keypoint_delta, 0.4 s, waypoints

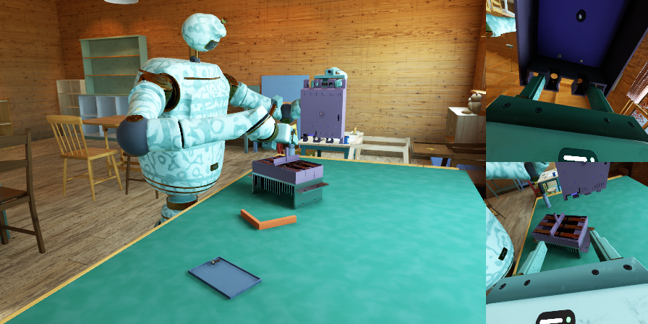R 112 189 1067, 38 37 85, 91 0 -41, 81. L 285 28 1270, -40 7 -91, 91 0 -40, 71. Base. Camera 445, 0 23 97, 100 1 0

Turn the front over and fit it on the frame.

R500500500 L430529462491439507510438499 B500500500
